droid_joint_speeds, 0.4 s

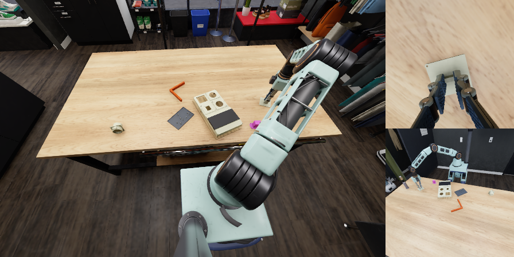R joints 46 63 13 60 -13 59 -96, 530 -415 787, 0 0 -100, -89 45 0, 17. Torso joints 309. Base. Camera -14 129 1428, 50 -5 -87, -9 -100 0

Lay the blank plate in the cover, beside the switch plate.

[0.00, -0.06, 0.01, 0.01, 0.01, 0.05, 0.00, 0.90, 0.000, 0.000, 0.000, 0.000]
